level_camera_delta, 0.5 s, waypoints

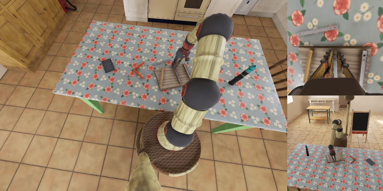R 282 818 656, -18 98 -4, 96 18 22, 18. Base. Camera 1623, 0 92 40, 100 0 0

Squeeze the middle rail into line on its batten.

R500500500500500500495 B500500500
